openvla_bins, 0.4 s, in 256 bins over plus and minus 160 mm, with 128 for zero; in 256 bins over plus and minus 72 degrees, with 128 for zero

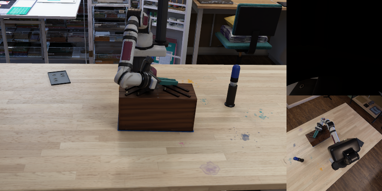R 125 -55 1441, 81 4 58, -50 -46 73, 6. Camera 808, 4 -88 -48

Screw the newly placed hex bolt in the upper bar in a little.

128 128 128 128 128 128 67
